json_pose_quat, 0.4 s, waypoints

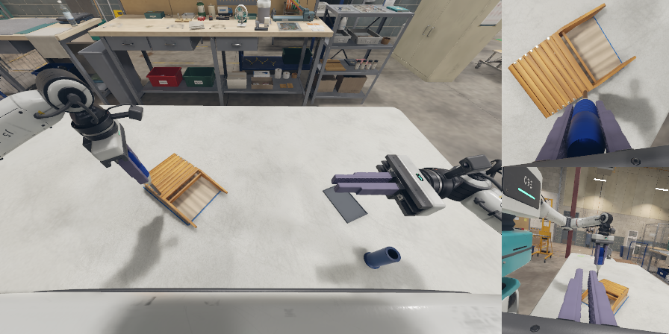R 340 -192 304, 0 100 0, 100 0 0, 10. L 439 331 200, 1 0 -100, -87 -49 -1, 37. Base. Head 0 52. Camera 145 0 610, 62 0 -79, 0 -100 0
{"right": {"position": [0.340, -0.192, 0.304], "rotation": [0.500, -0.502, -0.499, -0.499], "gripper": 0.010}, "left": {"position": [0.439, 0.331, 0.200], "rotation": [0.003, -0.863, 0.504, -0.004], "gripper": 0.037}, "base": [0.000, 0.000, 0.000], "head": [0.002, 0.907]}

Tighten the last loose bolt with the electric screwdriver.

{"right": {"position": [0.339, -0.192, 0.304], "rotation": [0.499, -0.503, -0.499, -0.499]}, "left": {"position": [0.439, 0.331, 0.201], "rotation": [0.004, -0.976, 0.216, -0.003], "gripper": 0.000}, "head": [0.003, 0.909]}
